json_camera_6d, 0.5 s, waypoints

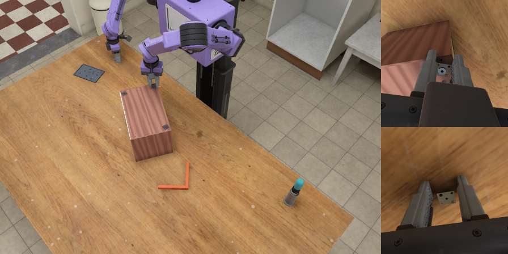R -425 -404 1961, 1 59 81, 30 77 -56, 36. L -174 -209 1595, 0 59 81, 100 8 -6, 23. Base. Camera 2122, 0 -59 -81
{"right": {"position": [-0.425, -0.404, 1.961], "rotation": [0.953, -0.249, 0.174, 0.304, 0.769, -0.562], "gripper": 0.036}, "left": {"position": [-0.174, -0.209, 1.595], "rotation": [0.097, -0.804, 0.586, 0.995, 0.078, -0.058], "gripper": 0.023}, "base": [0.000, 0.000, 0.000]}

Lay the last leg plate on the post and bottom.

{"right": {"position": [-0.425, -0.404, 1.961], "rotation": [0.952, -0.251, 0.176, 0.306, 0.768, -0.562], "gripper": 0.028}, "left": {"position": [-0.173, -0.209, 1.596], "rotation": [0.097, -0.804, 0.586, 0.995, 0.078, -0.058], "gripper": 0.020}, "base": [0.000, 0.000, 0.001]}
